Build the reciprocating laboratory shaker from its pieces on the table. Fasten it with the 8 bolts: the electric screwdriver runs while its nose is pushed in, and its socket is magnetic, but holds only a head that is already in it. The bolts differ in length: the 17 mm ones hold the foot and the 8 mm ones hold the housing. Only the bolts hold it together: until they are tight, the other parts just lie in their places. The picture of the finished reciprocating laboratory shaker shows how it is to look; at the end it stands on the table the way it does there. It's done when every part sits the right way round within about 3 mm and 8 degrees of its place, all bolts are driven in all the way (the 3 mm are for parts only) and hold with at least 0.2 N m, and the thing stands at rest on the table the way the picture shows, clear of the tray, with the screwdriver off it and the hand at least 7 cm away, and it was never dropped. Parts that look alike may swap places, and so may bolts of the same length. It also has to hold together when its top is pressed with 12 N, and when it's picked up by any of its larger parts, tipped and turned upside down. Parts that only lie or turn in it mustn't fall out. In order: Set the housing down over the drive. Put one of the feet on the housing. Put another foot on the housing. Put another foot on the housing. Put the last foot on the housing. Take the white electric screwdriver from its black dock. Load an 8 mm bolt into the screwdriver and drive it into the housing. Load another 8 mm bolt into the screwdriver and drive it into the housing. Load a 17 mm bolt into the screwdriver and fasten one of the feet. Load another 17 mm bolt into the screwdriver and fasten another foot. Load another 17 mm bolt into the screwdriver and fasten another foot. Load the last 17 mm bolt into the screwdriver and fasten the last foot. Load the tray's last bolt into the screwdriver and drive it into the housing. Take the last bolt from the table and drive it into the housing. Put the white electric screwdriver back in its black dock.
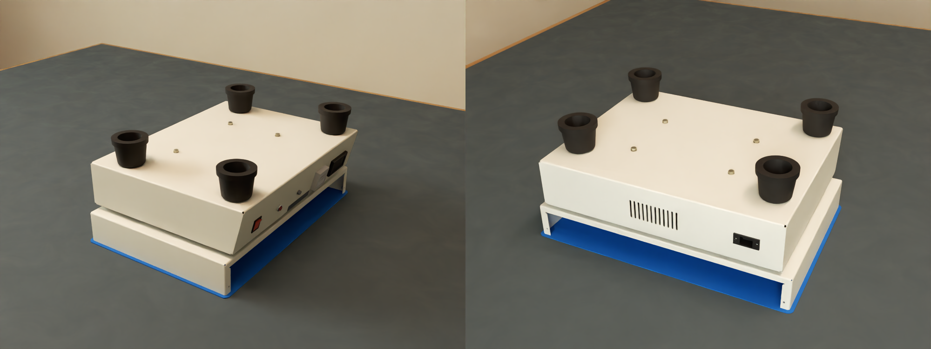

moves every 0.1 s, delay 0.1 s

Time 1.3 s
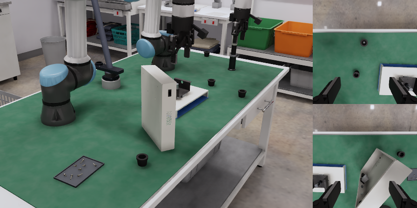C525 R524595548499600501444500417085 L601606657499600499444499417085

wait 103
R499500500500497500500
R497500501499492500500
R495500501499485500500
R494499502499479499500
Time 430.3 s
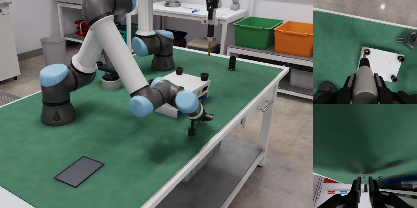C525 R551671580530562573407501537014 L565575646499600499459499409034

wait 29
R500500500500500500486
hold
hold
hold
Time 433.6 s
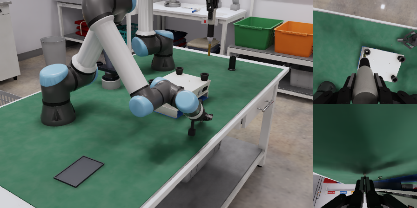C525 R551671580530562573407501538001 L565575646499600499459499409034

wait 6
R500499499
R500497499
R500495500
R500494500499500501500
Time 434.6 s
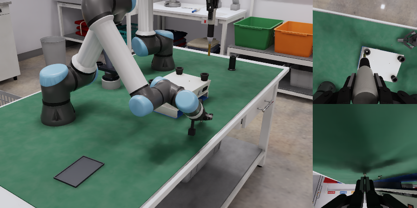C525 R551670580530562573407501538001 L565575646499600499459499409034

R500493500496500502500
R501493501493500503500
R501495501489500505500
R501497501485500506500
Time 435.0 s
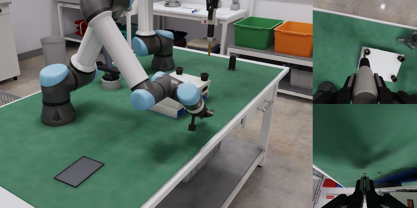C525 R551667580528568568407500537001 L565575646499600499459499409034

R501499502483500507500
R502499503482501508500
R502500503482501508500
R501500503481500507500
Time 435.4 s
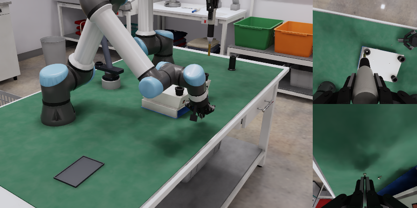C525 R552667581519585549407499538001 L565575646499600499459499409034

R501500503481500507500
R502500503481500507500
R501501503481500508500
R500502503482500508500
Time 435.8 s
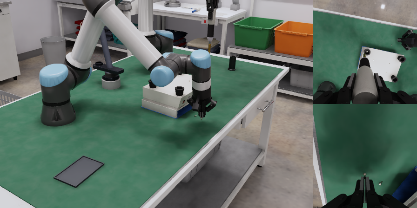C525 R552667582510597523407500537001 L565575646499600499459499409034

R501503503482500508500
R501503502483500507500
R501502502485500506500
R501503502488500505500
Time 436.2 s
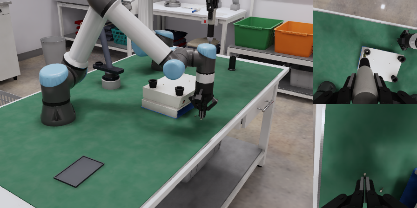C525 R552668583499600498407500537001 L565575646500600499459499409034

R500505502492500503500
R500505501496500501500
R500505501
R500505500
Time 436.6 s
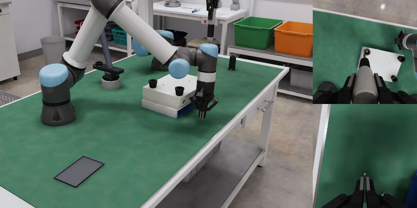C525 R553670583495599487407500537001 L565575646499600499459499409034

R500505500
R500504500
R500502500
R500501500
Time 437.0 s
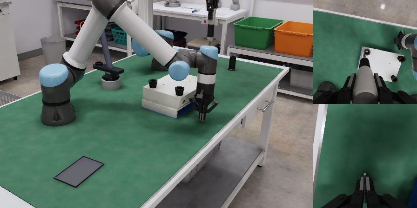C525 R553672583495599488407500537001 L565575646499600499459499409034

hold
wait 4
R500500500500500500514
R500500500500500500506
hold
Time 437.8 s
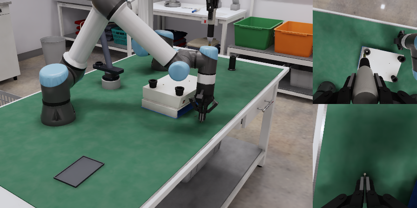C525 R553672583495599488407500537007 L565575646499600499459499409034

hold
hold
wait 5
R500498501
R500496501
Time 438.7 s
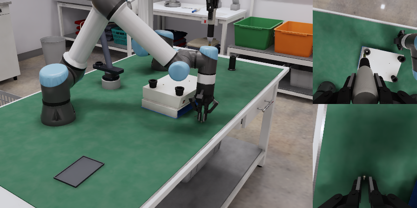C525 R553672583495599488407500537012 L565575646499600499459499409034

R500493500
R499490499501500500497
R498487497504500499500
R498486496507500497500
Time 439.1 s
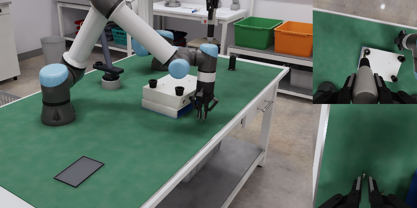C525 R552669583495599488407500537009 L565575646499600499459499409034

R498485495509500496500
R498484493511500496500
R497486494511500496500
R497490495510500496500
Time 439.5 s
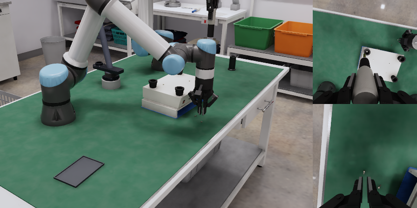C525 R552662581501600501407500537008 L565575646499600499459499409034

R498494496507500497500
R499497497504500498500
R500498499502500499500
R500499500
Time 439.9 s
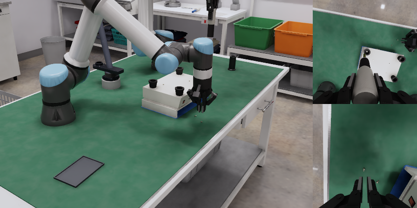C525 R551659579505599512407501537008 L565575646499600499459499409034

hold
hold
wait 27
R501503501
R502508503500501500500
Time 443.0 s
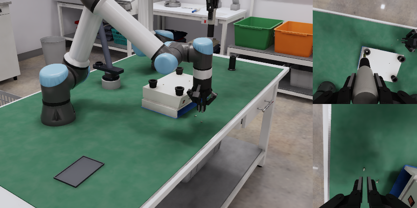C525 R551659579505599512407501537008 L565575646499600499459499409034

R503515505501503500500
R503521506501504500500
R504522507500503500500
R504519507
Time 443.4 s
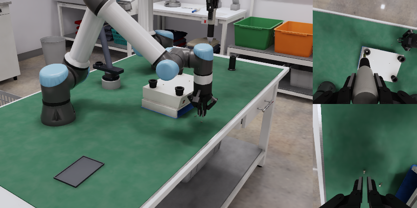C525 R552666582505599513409500541008 L565575646499600499459499409034

R503514504
R501509502
R500506501
R500504500
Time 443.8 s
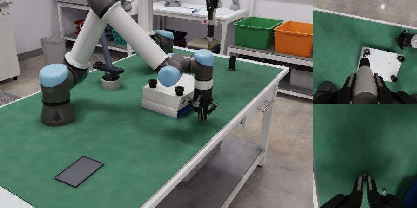C525 R553672583506599512409500542008 L565575646499600499459499409034

R500502500
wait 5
R500501500
hold
hold
hold
R500501500500501500495
hold
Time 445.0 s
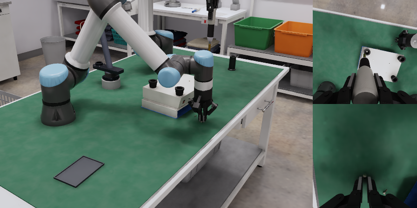C525 R553673583506599512409500542008 L565575646499600499459499409034

R500501500500500500492
hold
R500501500
hold
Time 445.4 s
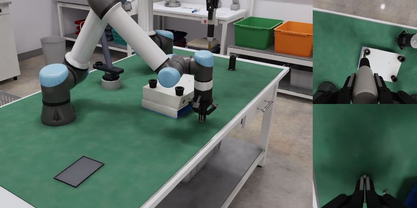C525 R553673583506599512409500542001 L565575646499600499459499409034

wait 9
R500500500
R500497500
R500492501
R500485501500498499500
R498481501501495497500 L499499497
